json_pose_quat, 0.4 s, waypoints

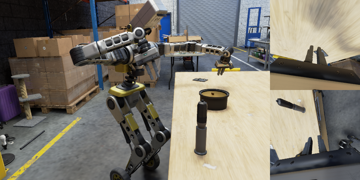R 409 -299 257, 43 0 -90, -78 -50 -37, 19. L 391 572 100, -35 36 -87, -71 -70 0, 13. Base. Camera 970 -1031 467, -66 70 -28, 74 67 -6
{"right": {"position": [0.409, -0.299, 0.257], "rotation": [0.111, -0.846, 0.486, -0.188], "gripper": 0.019}, "left": {"position": [0.391, 0.572, 0.100], "rotation": [0.101, -0.890, 0.374, 0.239], "gripper": 0.013}, "base": [0.000, 0.000, 0.000]}

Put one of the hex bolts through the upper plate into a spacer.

{"left": {"position": [0.309, 0.626, 0.088], "rotation": [0.075, -0.921, 0.237, 0.299]}}
